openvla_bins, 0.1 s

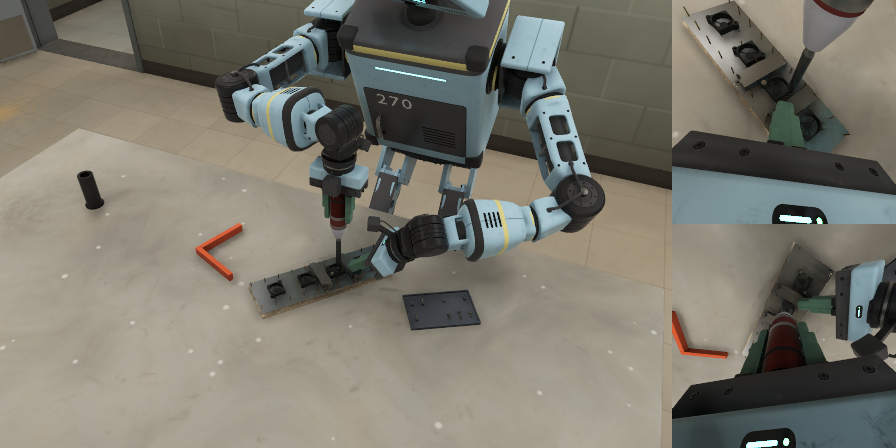R 5 -21 1202, 0 78 63, 91 26 -31, 36. L 43 92 1265, -68 33 66, 40 -58 71, 0. Base. Camera 921, 0 -77 -64

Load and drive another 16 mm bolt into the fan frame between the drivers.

128 128 128 128 128 128 62 128 128 128 128 128 128 0 128 128 128
